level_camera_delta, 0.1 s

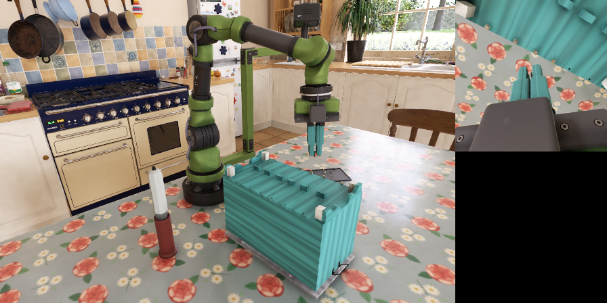R 199 259 606, 4 100 -7, -98 5 18, 6. Camera 500, -2 39 92, 100 5 0

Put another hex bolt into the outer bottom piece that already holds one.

R477493455513514494494
